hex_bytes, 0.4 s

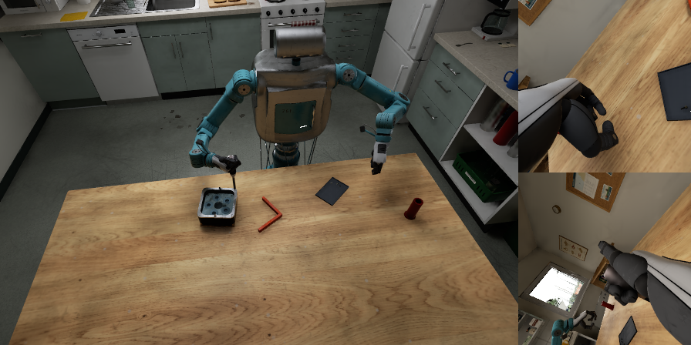R -84 862 863, 92 -29 26, 30 11 -95, 0, tips 67 95 79, 21 31 70, 5 32 61. L 481 1000 896, 0 100 0, 14 0 99, 6, tips 18 -32 107, 18 -62 108, 6 -44 74. Base. Camera 1902, -2 75 67, 100 3 0

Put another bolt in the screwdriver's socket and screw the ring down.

7D98147EE800800800FFF800800800800800800800800800800800800800800800F10800800800800800800800800800800800800
